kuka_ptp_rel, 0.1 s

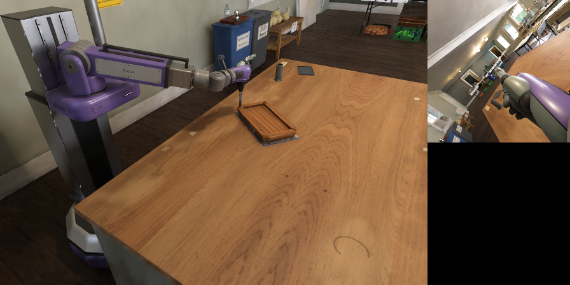R joints -33 79 72 96 -51 -13, 499 525 235, -50 86 -4, 86 50 -2, 0, tips 63 96 80, 22 33 71, 5 32 73, -11 32 74, -28 43 76. Torso joints 595. Base. Camera 1123 -618 698, -47 67 -58, 83 56 -2

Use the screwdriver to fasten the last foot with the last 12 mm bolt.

; hold
